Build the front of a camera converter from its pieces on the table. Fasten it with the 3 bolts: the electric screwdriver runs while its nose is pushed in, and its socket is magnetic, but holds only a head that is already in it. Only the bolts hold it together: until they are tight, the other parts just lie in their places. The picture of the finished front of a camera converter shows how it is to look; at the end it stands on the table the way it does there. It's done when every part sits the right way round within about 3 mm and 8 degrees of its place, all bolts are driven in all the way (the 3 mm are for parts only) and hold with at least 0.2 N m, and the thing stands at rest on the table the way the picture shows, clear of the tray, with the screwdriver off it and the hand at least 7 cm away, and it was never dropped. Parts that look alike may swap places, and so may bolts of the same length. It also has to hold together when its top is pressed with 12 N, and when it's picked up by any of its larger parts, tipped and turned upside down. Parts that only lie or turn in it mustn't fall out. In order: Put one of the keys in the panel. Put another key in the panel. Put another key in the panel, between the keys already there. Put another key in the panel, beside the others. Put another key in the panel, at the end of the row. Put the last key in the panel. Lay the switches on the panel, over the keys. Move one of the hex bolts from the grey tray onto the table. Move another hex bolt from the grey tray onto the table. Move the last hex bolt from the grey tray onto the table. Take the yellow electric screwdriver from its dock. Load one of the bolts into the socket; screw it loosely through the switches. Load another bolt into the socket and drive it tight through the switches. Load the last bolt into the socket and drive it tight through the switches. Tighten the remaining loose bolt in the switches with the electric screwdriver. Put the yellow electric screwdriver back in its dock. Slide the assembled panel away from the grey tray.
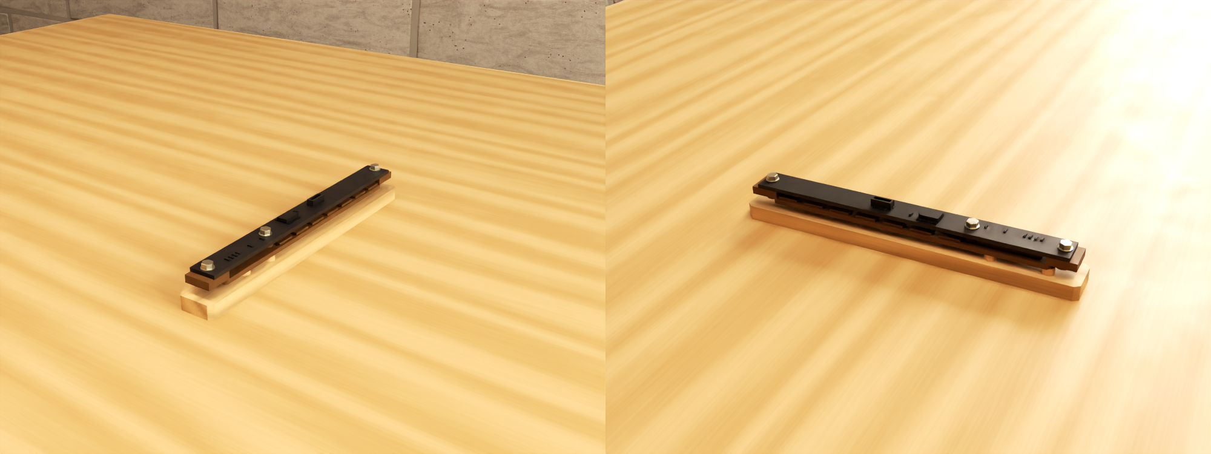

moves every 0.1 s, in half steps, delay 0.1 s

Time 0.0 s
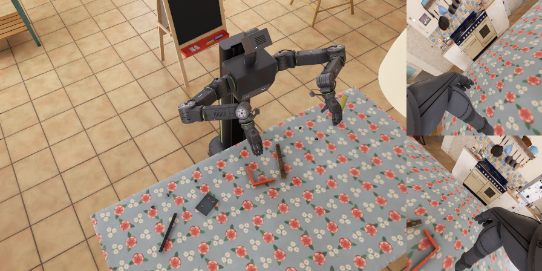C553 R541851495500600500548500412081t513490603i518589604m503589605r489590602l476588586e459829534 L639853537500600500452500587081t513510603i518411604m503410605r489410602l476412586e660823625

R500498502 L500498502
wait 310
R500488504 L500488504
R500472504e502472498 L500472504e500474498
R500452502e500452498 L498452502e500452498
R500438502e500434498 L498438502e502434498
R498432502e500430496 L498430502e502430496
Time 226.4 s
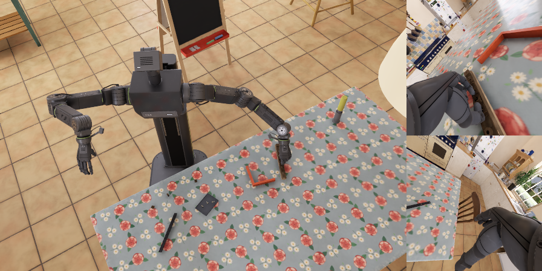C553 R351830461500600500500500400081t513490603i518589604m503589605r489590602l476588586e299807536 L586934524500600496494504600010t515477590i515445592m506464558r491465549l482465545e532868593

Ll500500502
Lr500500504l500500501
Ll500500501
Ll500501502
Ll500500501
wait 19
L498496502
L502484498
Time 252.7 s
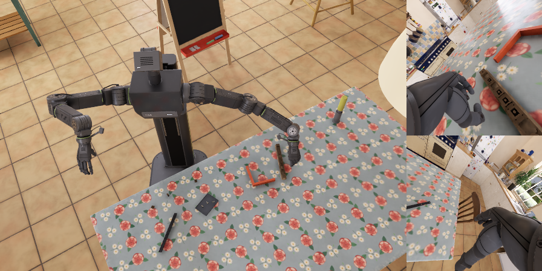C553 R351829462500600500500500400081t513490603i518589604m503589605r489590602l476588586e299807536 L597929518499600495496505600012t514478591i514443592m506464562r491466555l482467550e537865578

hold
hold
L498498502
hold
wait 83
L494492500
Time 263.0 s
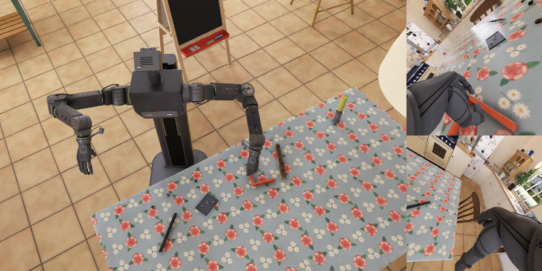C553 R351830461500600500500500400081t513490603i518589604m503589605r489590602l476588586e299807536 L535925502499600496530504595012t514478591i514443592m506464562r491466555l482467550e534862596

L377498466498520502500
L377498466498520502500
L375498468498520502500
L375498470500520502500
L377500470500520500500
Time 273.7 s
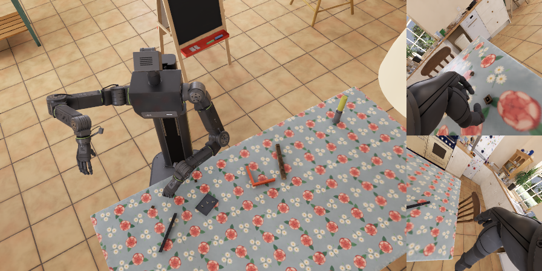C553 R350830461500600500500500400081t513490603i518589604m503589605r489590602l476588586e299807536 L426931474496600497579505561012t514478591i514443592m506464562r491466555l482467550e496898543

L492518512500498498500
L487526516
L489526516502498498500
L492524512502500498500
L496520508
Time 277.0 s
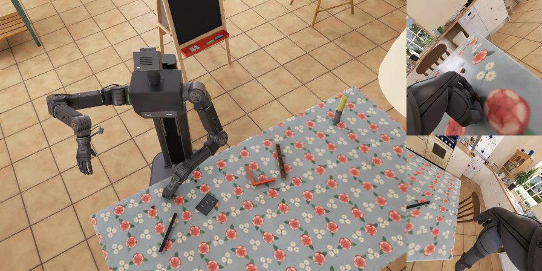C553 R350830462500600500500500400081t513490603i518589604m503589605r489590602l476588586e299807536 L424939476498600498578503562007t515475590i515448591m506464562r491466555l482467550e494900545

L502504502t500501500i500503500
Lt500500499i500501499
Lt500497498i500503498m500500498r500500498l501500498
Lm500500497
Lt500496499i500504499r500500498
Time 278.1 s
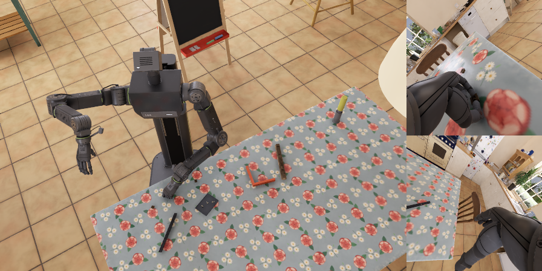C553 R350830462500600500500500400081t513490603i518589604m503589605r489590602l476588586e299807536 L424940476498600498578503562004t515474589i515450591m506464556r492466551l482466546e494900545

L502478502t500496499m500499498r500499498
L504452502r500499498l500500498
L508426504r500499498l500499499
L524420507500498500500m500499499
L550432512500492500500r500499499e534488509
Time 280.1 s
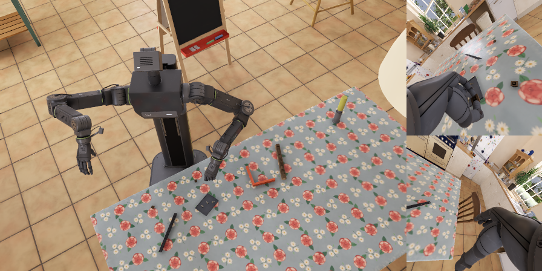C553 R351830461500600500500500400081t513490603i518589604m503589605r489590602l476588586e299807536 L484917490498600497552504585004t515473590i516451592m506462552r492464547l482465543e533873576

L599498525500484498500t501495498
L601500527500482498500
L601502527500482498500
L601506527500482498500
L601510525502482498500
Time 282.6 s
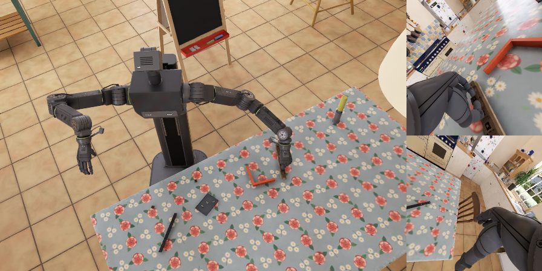C553 R351830461500600500500500400081t513490603i518589604m503589605r489590602l476588586e299807536 L585930513500600496495504600005t515474590i515451592m506462552r492464547l482465543e534868587

hold
hold
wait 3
Lt500495498
hold
hold
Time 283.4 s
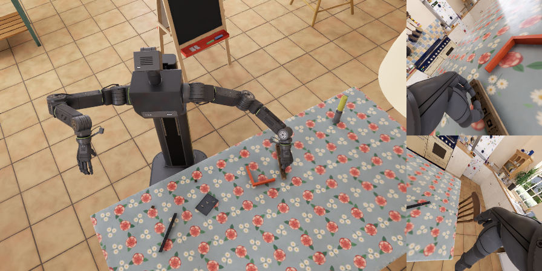C553 R351830461500600500500500400081t513490603i518589604m503589605r489590602l476588586e299807536 L586930514500600496494504600005t515474590i515451592m506462552r492464547l482465543e534868586

hold
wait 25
Lt499495498
hold
L500500502
L500506500
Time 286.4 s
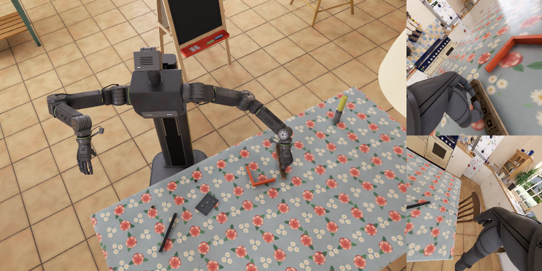C553 R351830461500600500500500400081t513490603i518589604m503589605r489590602l476588586e299807536 L586930514500600496494504600005t514474590i515451592m506462552r492464547l482465543e534868586

L498514498t501495498
L498518498
L500518498
L500512500
hold
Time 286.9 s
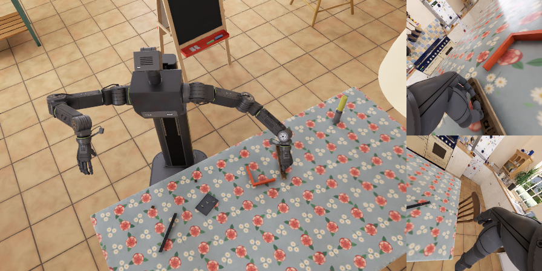C553 R351830461500600500500500400081t513490603i518589604m503589605r489590602l476588586e299807536 L586934513500600496494504600005t515474590i515451592m506462552r492464547l482465543e534869584

hold
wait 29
L498496502
L498496504
hold
hold
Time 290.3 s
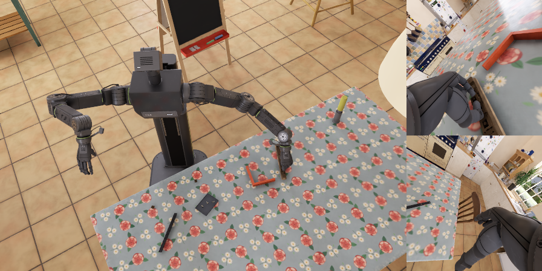C553 R351830461500600500500500400081t513490603i518589604m503589605r489590602l476588586e299807536 L586934513500600496494504600005t515474590i515451592m506462552r492464547l482465543e534870584

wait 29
Lt501495499
Lt500498499i500502499
Lt500501500i500499500
hold
Lt500502500i500498500
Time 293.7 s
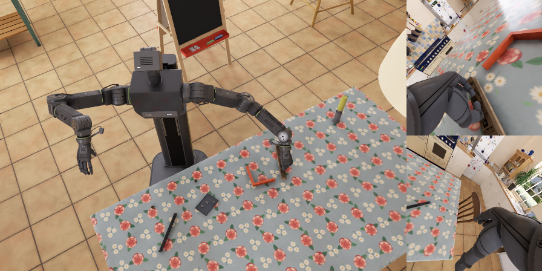C553 R351830461500600500500500400081t513490603i518589604m503589605r489590602l476588586e299807536 L586934513500600496494504600006t515475590i515450592m506462552r492464547l482465543e534870584

Lt500503500i500498500
Lt500504500i500497500
Lt500502500i500496500m500500501r500501501l500501501
hold
Li499498500r500500501
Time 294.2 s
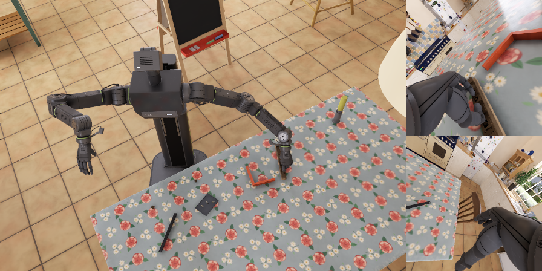C553 R351830461500600500500500400081t513490603i518589604m503589605r489590602l476588586e299807536 L586934513500600496494504600011t515478590i515447592m506462553r492464547l482465543e534870584

hold
hold
hold
Lt499500500
hold
hold
hold
Lt500501500
hold
hold
hold
Lt501500500
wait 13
L500492500
L500482500
L510476496i500498500m500501504r500501502l501501503
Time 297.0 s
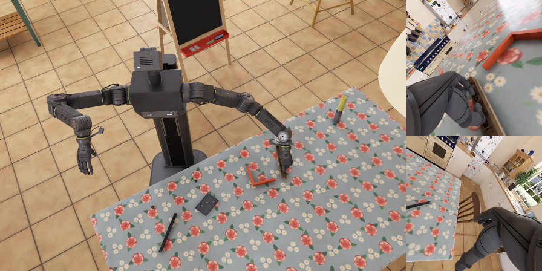C553 R351830461500600500500500400081t513490603i518589604m503589605r489590602l476588586e299807536 L586934513500600496494504600013t515478590i514445592m506462553r492465549l482466544e534869584

L524476489m500502506r500501504
L539480481m500501506r500501503l500501502
L549484478m500500505l500500501
L547488482r500500502l500500501
L536492487r500500503
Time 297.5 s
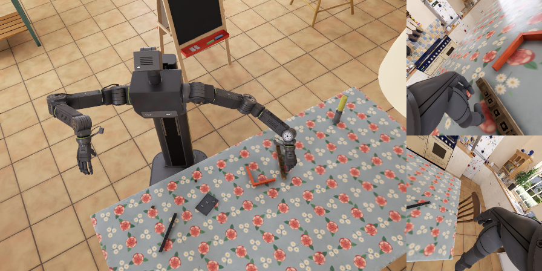C553 R351830462500600500500500400081t513490603i518589604m503589605r489590602l476588586e299807536 L591930511500600496494504600013t515478590i514443592m506464559r492466552l482467547e536867577

L522492493m500500501r500500502l500500501
L510494496r500500502l500500501
L504496500l500500501
Ll500501502
hold
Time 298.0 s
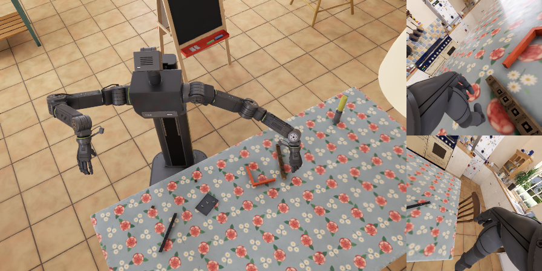C553 R351830462500600500500500400081t513490603i518589604m503589605r489590602l476588586e299807536 L598929508500600496494504600013t515478590i514443592m506463562r492466555l482467548e538865569

L498498502498500500500
hold
hold
hold
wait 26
L488498514506500500500
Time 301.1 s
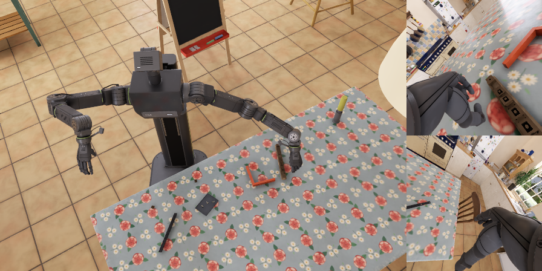C553 R351830461500600500500500400081t513490603i518589604m503589605r489590602l476588586e299807536 L598929508500600495494505600013t515478590i514443592m506463562r492466555l482468550e537866569

L475498527510502500500
L461500543518502501500e504484574
L452502552522502501500
L454506549520502503500
L463512537514502502500
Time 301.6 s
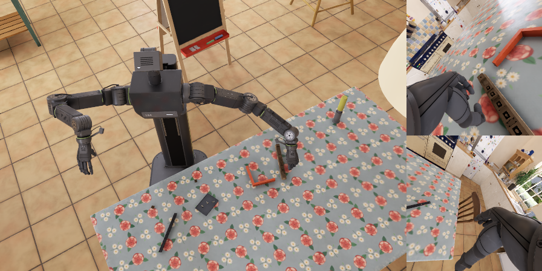C553 R351830462500600500500500400081t513490603i518589604m503589605r489590602l476588586e299807536 L593929514500600504495496600013t515478590i514443592m506463562r492466555l482468550e538864580

L479514521
L492512510
L498510504
L498510502
L498510504
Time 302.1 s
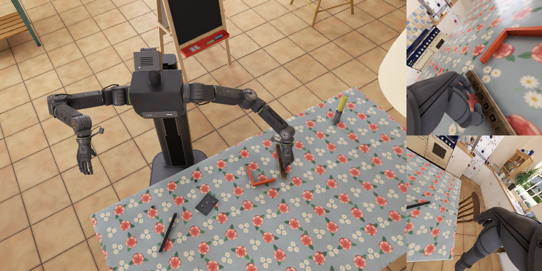C553 R351830461500600500500500400081t513490603i518589604m503589605r489590602l476588586e299807536 L588932519500599510496490599013t515478590i514443592m506463562r492466555l482468550e537863585

L498508504
L498506502
L498500500
L498488500
L498478502
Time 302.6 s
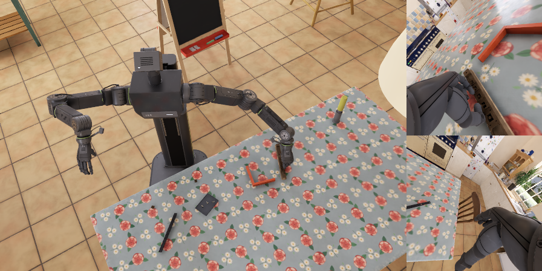C553 R351830461500600500500500400081t513490603i518589604m503589605r489590602l476588586e299808536 L588934520499599510496490599013t515478590i514443592m506463562r492466555l482468550e537864584

L498478502
L496488502502500500500
L486494502
L474498501
L476502503
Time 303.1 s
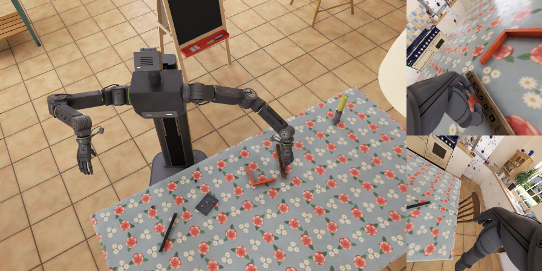C553 R351830462500600500500500400081t513490603i518589604m503589605r489590602l476588586e299808536 L587931519500599511496489599013t515478590i514443592m506463562r492466555l482468550e537862586

L486506502
L494508502
L496510500
L498510502
L498510502
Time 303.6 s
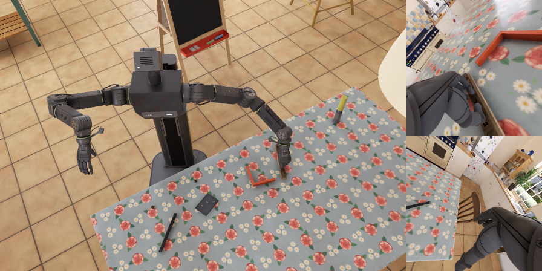C553 R351830461500600500500500400081t513490603i518589604m503589605r489590602l476588586e299808536 L584932520500599511496489599013t515478590i514443592m506463562r492466555l482468550e536863588

hold
L498500502
L500490502
L500480502
L500480500
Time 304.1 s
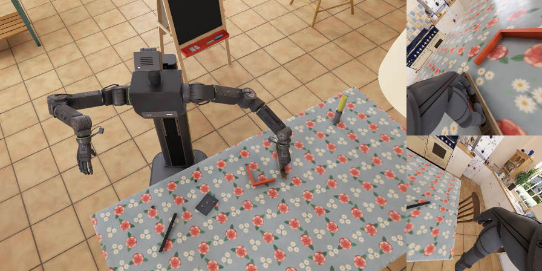C553 R351830461500600500500500400081t513490603i518589604m503589605r489590602l476588586e299808536 L584933520499599511496489599013t515478590i514443592m506463562r492466555l482468550e536864587

L500488500498500500500
L504494492492500500500
L511496482484500499500
L515498476478500499500
L517498475476500497500
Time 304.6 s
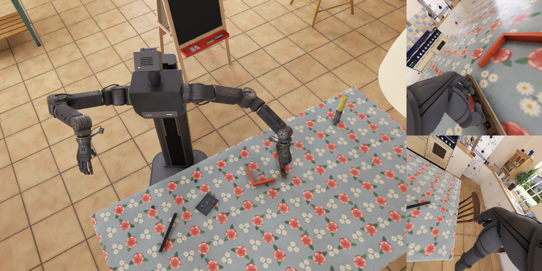C553 R351830462500600500500500400081t513490603i518589604m503589605r489590602l476588586e299808536 L585931518499600507496493600013t515478590i514443592m506463562r492466555l482468550e536864587

L511498480482500497500
hold
L500498498496500500500
hold
hold
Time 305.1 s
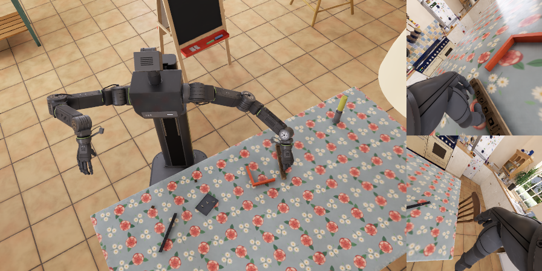C553 R351830461500600500500500400081t513490603i518589604m503589605r489590602l476588586e299808536 L587931514500600496496504600013t515478590i514443592m506463562r492466555l482468550e535868585

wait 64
L500496502
L504484500
L512474494e510482490
L531480483
L547492474
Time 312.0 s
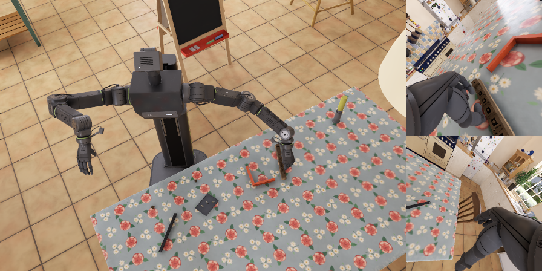C553 R351830461500600500500500400081t513490603i518589604m503589605r489590602l476588586e299807536 L588929513500600495496505600013t515478590i514443592m506463562r492466555l482468550e535867584

L551500472
L541498477
L524496489
hold
hold
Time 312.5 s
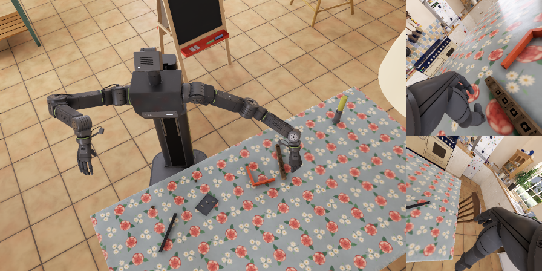C553 R351830461500600500500500400081t513490603i518589604m503589605r489590602l476588586e299807536 L597928508499600495496505600013t515478590i514443592m506463562r492466555l482468550e538865569

L498496502498500498500
L498498500
hold
hold
hold
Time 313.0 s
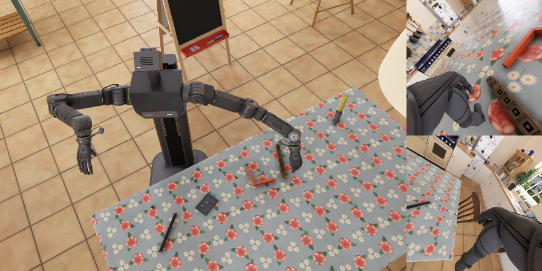C553 R351830461500600500500500400081t513490603i518589604m503589605r489590602l476588586e299807536 L598928508500600495496505600013t515478590i514443592m506463562r492466555l482468550e538865568

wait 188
L496494502
L486482502
L468474499500498500500
L434478496
L402488493500496500500
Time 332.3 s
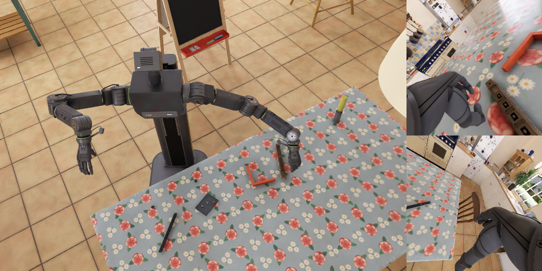C553 R351830461500600500500500400081t513490603i518589604m503589605r489590602l476588586e299807536 L595926507501600495495505600013t515478590i514443592m506463562r492466555l482468550e538864573

L380496494e485492596
L372498496500496502500
L370498494
L370500494498496502500
L368500492e470520547
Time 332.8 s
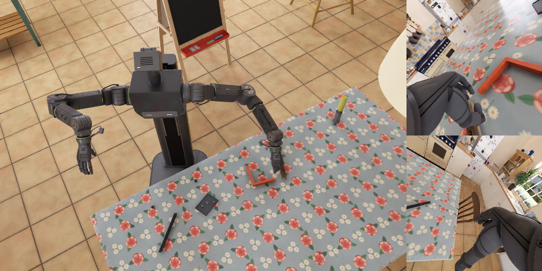C553 R351830462500600500500500400081t513490603i518589604m503589605r489590602l476588586e299807536 L569925506501600496492504600013t515478590i514443592m506463562r492466555l482468550e535862593

L366500492498496502500
L366500488
L368502486500496502500
L372504486e458554509
L372502486500496502500
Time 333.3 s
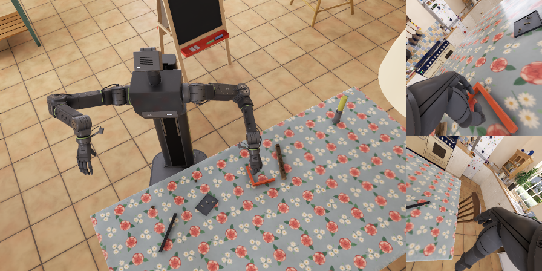C553 R351830462500600500500500400081t513490603i518589604m503589605r489590602l476588586e299807536 L543925504501600495489505599013t515478590i514443592m506463562r492466555l482468550e528868601

L374502488
L374502488498496500500
L374500490
L374498490500496502500
L372500490500496502500
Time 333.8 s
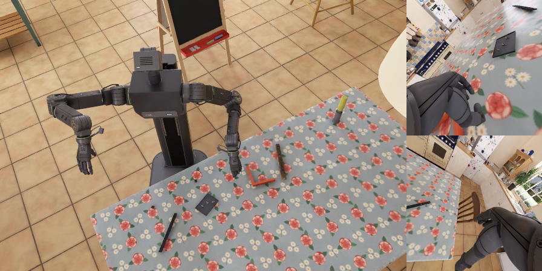C553 R351830461500600500500500400081t513490603i518589604m503589605r489590602l476588586e299807536 L512926501502600495486505599013t515478590i514443592m506463562r492466555l482468550e517882601

L370502490
L370500492500498500500
L374498492500498500500
L378498492500496502500
L384500492
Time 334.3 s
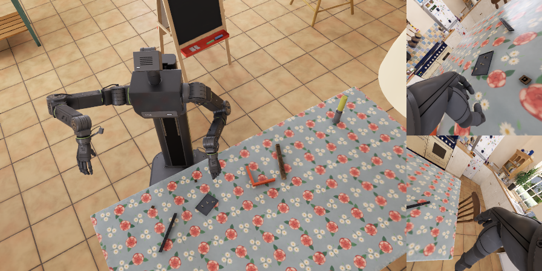C553 R351830461500600500500500400081t513490603i518589604m503589605r489590602l476588586e299807536 L483926499502600495483505598013t515478590i514443592m506463562r492466555l482468550e501895596

L402498495500498502500
L426498496
L454498498
L474500499
L484500499
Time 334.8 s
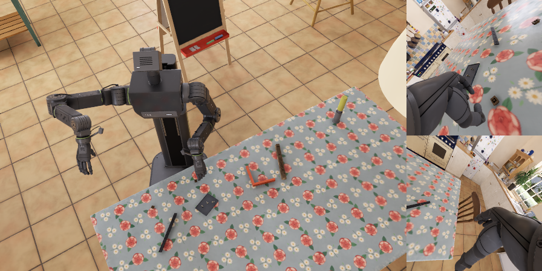C553 R350830461500600500500500400081t513490603i518589604m503589605r489590602l476588586e299807536 L465926498502600495482505598013t515478590i514443592m506463562r492466555l482468550e487902592

L488500498500498500500
L492500500
hold
hold
hold
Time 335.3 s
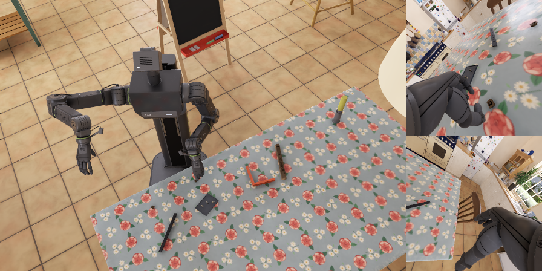C553 R350830461500600500500500400081t513490603i518589604m503589605r489590602l476588586e299807536 L463926497502600495481505598013t515478590i514443592m506463562r492466555l482468550e484903591

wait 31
L502500502498504500500
L500502500500512500500
L500506500500524500500
L500508500500536502500
L500510502500548502500
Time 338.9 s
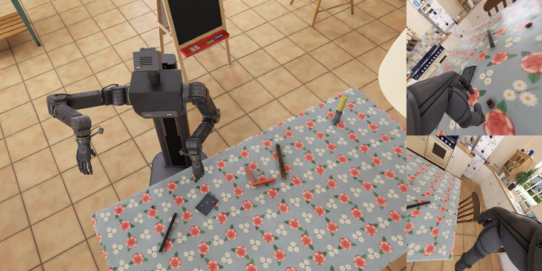C553 R350830462500600500500500400081t513490603i518589604m503589605r489590602l476588586e299807536 L463927497502600495485505599013t515478590i514443592m506463562r492466555l482468550e487903590

L498512502500558502500
L498512500500562500500
L498512500500566500500
L498512500502566500500
L498512500502566502500
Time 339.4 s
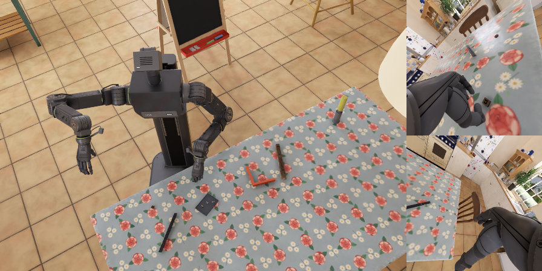C553 R351830462500600500500500400081t513490603i518589604m503589605r489590602l476588586e299807536 L462929497500600495525505597013t515478590i514443592m506463562r492466555l482468550e506896586

L498512500502566502500
L498512500502566502500
L498512500502566502500
L498512500500564502500
L498510500500564502500
